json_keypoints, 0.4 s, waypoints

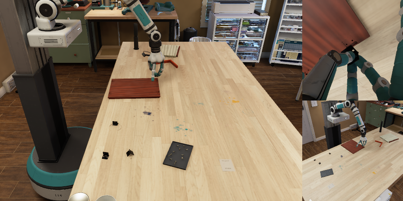R 653 90 824, 8 -4 -100, 100 4 8, 1, tips 0 -7 146, 102 -33 138, 6 7 147, -7 7 148, -102 -33 138. Base. Camera 638 -1382 1505, -2 86 -52, 100 2 0
{"arm": {"points": [643.8, 94.1, 943.2, 642.7, 89.2, 822.9, 663.8, 90.0, 824.5], "thumb": [0.0, -6.7, 146.3], "index": [101.9, -32.9, 138.0], "middle": [6.2, 6.7, 147.3], "ring": [-6.6, 7.4, 147.5], "little": [-101.8, -33.0, 138.2]}, "base": [0.0, 0.0, 0.000]}

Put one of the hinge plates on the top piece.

{"arm": {"points": [631.7, 98.0, 914.7, 643.2, 87.7, 795.3, 662.9, 88.1, 798.8], "thumb": [0.0, -4.4, 144.4], "index": [101.7, -32.7, 138.2], "middle": [2.5, 3.4, 145.2], "ring": [-2.9, 4.7, 145.2], "little": [-101.7, -33.0, 138.3]}, "base": [0.0, 0.1, 0.000]}
